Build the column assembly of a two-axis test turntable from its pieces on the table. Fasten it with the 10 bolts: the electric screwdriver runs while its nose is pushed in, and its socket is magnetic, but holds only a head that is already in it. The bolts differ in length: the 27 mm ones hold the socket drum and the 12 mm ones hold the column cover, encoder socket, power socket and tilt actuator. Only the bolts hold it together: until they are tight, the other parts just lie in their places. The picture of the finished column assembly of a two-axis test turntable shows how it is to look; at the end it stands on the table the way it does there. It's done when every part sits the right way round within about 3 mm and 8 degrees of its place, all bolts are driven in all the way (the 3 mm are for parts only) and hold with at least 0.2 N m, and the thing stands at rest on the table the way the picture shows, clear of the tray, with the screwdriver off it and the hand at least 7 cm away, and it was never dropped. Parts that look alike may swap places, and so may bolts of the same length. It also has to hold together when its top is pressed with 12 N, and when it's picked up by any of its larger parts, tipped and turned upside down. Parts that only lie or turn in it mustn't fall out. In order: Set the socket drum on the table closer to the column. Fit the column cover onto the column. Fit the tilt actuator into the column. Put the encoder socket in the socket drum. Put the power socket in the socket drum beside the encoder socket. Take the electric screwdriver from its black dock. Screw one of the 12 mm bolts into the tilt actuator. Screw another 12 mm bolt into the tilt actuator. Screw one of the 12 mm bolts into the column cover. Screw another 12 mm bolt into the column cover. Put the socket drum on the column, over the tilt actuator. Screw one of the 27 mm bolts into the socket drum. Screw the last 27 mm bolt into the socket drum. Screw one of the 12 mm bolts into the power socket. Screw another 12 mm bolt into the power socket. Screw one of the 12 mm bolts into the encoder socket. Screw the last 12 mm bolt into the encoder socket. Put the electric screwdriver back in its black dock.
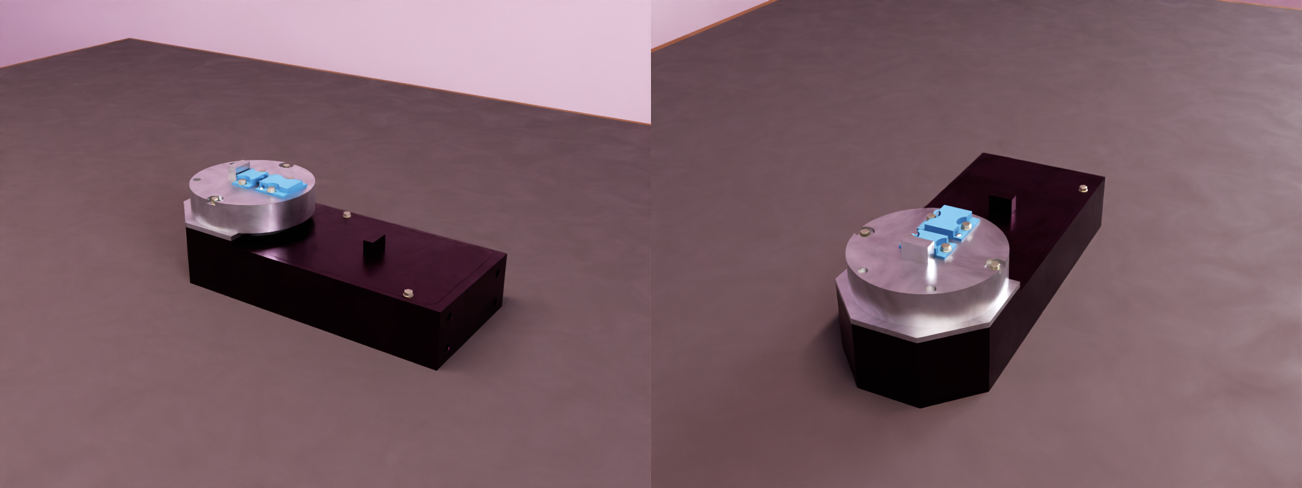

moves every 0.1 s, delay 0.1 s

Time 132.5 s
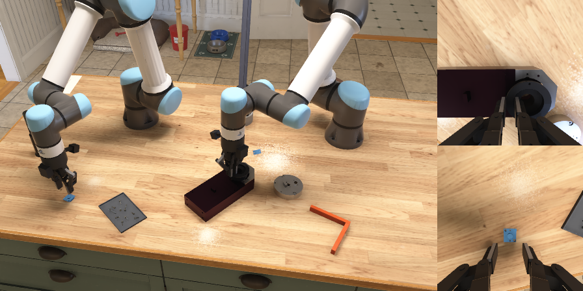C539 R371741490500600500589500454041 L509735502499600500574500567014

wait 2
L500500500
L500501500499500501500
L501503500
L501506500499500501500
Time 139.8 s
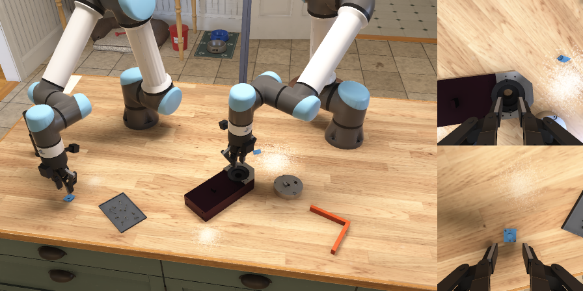C539 R371741490500600500589500454041 L516729510499598518582491556026

L526503533526510508500
L527513531525508511500
L527521530524506513500
L525526529522504515500
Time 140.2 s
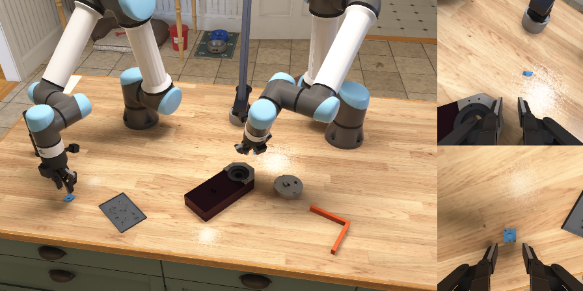C539 R371741490500600500589500454041 L527730524493585553591484537026

L520527526518502515500
L518526523515500514500
L513520517510499510500
L507512510506499507500
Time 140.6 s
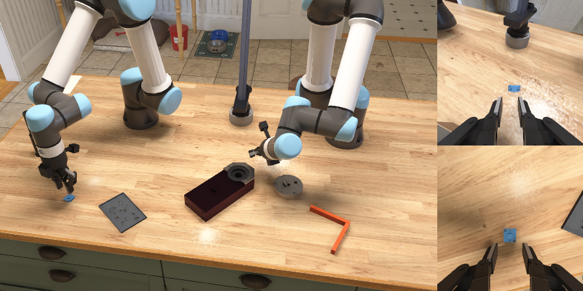C539 R371741490500600500589500454041 L537741536478564574595496531026

L503505504
hold
L500500500500500500500
hold
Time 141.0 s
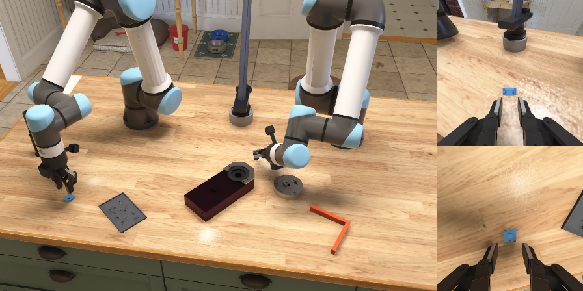C539 R371741490500600500589500454041 L538745539474558577595500532026

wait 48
L500501501
L499504504
L497507508
L495510513
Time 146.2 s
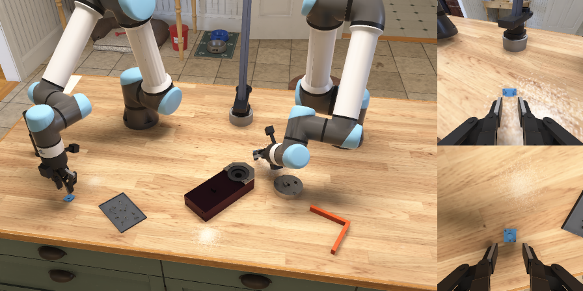C539 R371741490500600500589500454041 L538746540474558577595500532026

L494510515
L496507512
L498505508
L499503504
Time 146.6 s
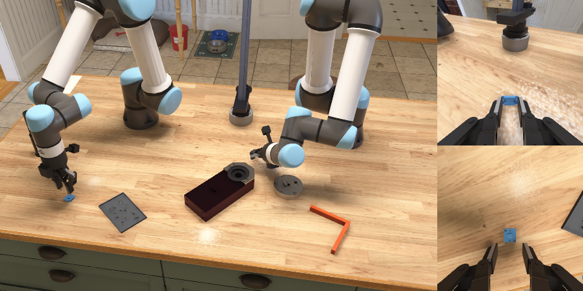C539 R371741490500600500589500454041 L536750545474558577595500532026

L499502503
L499502502
L499503502
hold
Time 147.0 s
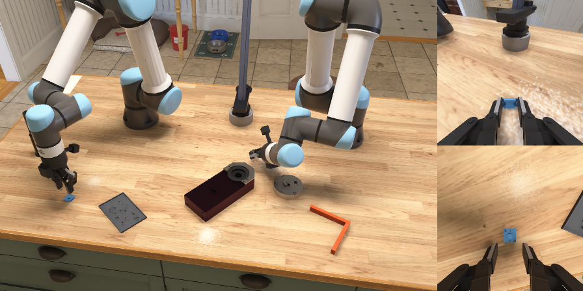C539 R371741490500600500589500454041 L536751547474558577595500532026

hold
L501499500500500500489
hold
L500500500
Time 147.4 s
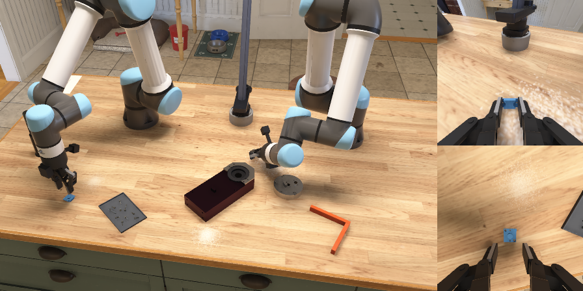C539 R371741490500600500589500454041 L536751547474558577595500532020

hold
hold
L500500500500500500495
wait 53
L500498500
L499493500
L499486499
